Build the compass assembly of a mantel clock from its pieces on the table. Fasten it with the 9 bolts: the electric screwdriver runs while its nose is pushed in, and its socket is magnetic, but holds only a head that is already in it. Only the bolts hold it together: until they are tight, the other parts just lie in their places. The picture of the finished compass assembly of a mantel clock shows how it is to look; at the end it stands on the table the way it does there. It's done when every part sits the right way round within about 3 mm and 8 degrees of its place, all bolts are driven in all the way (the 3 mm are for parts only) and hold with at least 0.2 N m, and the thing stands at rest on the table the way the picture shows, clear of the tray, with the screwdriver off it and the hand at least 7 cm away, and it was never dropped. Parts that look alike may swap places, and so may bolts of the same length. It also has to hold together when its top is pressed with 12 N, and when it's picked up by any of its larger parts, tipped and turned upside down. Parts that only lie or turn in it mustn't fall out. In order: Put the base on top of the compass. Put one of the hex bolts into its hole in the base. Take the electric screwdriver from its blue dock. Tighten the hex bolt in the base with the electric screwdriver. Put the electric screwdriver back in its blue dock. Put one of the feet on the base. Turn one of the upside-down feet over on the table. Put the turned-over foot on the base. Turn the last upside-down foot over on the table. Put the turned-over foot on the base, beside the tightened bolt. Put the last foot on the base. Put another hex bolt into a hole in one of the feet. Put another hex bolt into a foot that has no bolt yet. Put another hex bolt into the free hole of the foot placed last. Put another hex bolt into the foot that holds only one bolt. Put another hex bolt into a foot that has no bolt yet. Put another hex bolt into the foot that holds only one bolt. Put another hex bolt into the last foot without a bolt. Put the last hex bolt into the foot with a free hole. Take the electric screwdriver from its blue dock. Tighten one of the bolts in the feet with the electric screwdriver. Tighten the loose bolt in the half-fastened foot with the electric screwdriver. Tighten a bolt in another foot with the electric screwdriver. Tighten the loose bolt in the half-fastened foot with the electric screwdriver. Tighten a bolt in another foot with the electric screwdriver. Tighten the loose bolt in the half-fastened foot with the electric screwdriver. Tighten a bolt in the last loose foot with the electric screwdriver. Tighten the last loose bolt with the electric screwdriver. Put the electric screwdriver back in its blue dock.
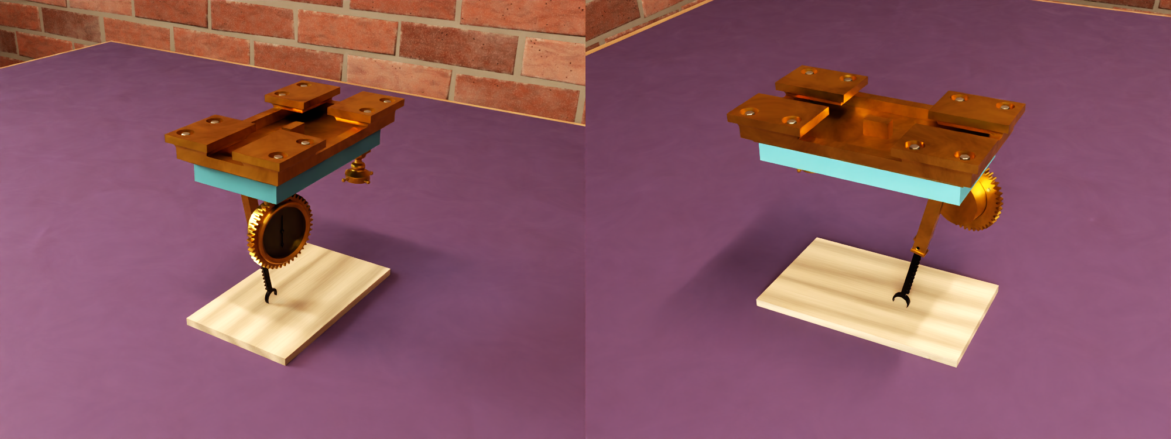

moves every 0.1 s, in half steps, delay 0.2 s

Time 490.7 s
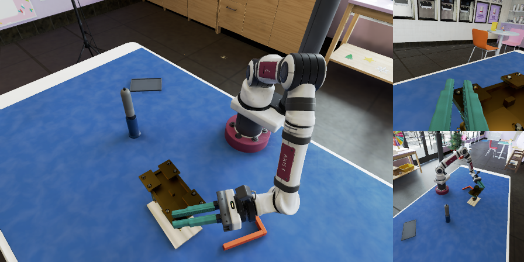C547 R487637310402517488488501599013

hold
hold
hold
hold
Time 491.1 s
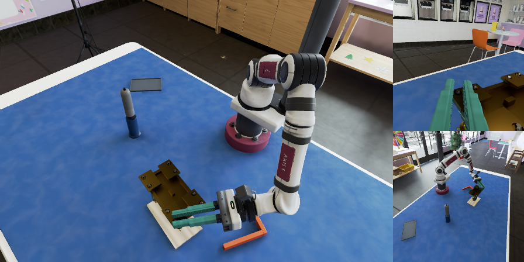C547 R487637310402517488488501599013

hold
hold
hold
hold
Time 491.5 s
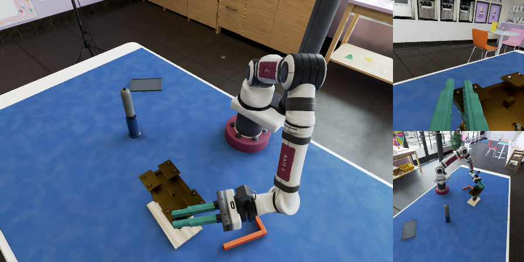C547 R487637310402517488488501599013

hold
hold
hold
hold
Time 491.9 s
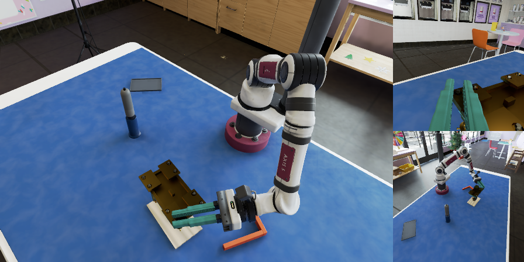C547 R487637310402517488488501599013

hold
hold
hold
hold
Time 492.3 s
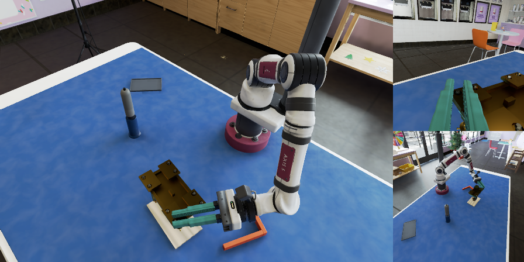C547 R487637310402517488488501599013

hold
hold
hold
hold
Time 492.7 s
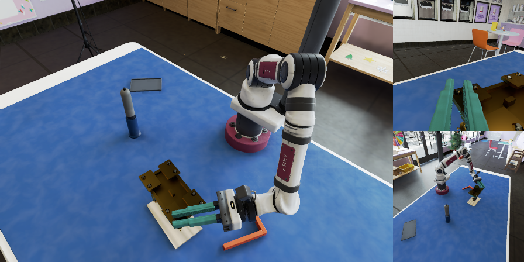C547 R487637310402517488488501599013

hold
hold
hold
hold
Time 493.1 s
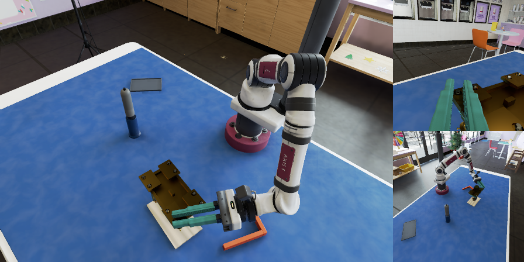C547 R487637310402517488488501599013

hold
hold
hold
hold
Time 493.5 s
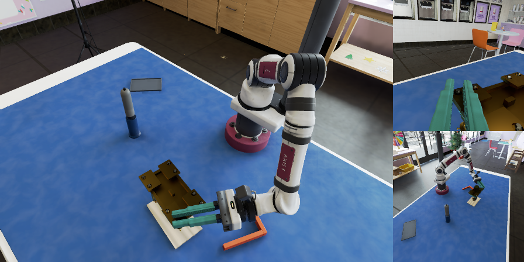C547 R487637310402517488488501599013

hold
hold
hold
hold
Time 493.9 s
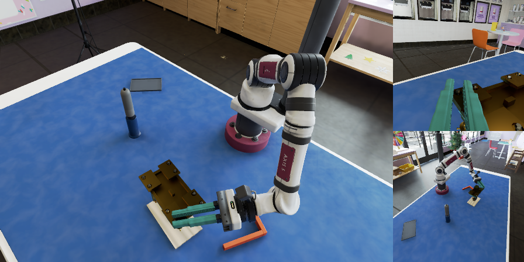C547 R487637310402517488488501599013

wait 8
R500498500
R500494500
R499486502498502499500
R494480513495506497500
